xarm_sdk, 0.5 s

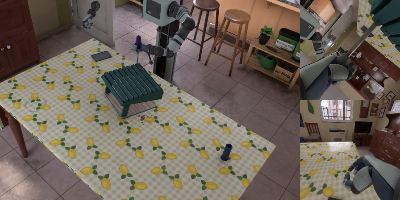R 549 -284 242, 31 62 -72, 86 -51 -7, 3, tips 15 28 90, 15 51 92, 5 37 62, -8 34 55. L 574 183 310, 76 -64 -10, 65 76 7, 0, tips 30 -53 87, 17 -30 59, 5 -29 58, -8 -27 54. Base. Camera 1823 1338 1449, -58 -44 -69, -65 75 7
right.set_servo_cartesian([549.5, -283.7, 242.3, -174.6, -43.8, 55.8])
right.set_gripper_position(28)
right.move_thumb(14.7, 28.5, 90.3)
right.move_index(15.1, 51.0, 91.6)
right.move_middle(5.3, 36.5, 62.3)
right.move_ring(-8.3, 33.8, 55.0)
left.set_servo_cartesian([573.6, 183.4, 310.0, 143.7, 83.1, 103.5])
left.set_gripper_position(0)
left.move_thumb(29.5, -52.8, 86.6)
left.move_index(16.5, -30.2, 58.5)
left.move_middle(4.7, -29.3, 57.9)
left.move_ring(-7.7, -26.9, 53.5)
base.move(0.0, 0.0, 0.0)

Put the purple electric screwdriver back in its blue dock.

right.set_servo_cartesian([548.5, -283.9, 242.7, -174.6, -44.0, 55.8])
right.set_gripper_position(32)
right.move_thumb(14.8, 28.6, 90.4)
right.move_index(15.0, 50.1, 91.5)
right.move_middle(5.3, 36.0, 62.1)
right.move_ring(-8.3, 34.3, 54.3)
left.set_servo_cartesian([570.0, 188.8, 318.6, 144.3, 83.0, 104.2])
left.move_thumb(28.5, -53.9, 86.0)
left.move_index(17.9, -38.2, 48.0)
left.move_middle(3.7, -38.3, 49.9)
left.move_ring(-8.0, -35.6, 43.5)
base.move(0.0, -0.1, 0.0)
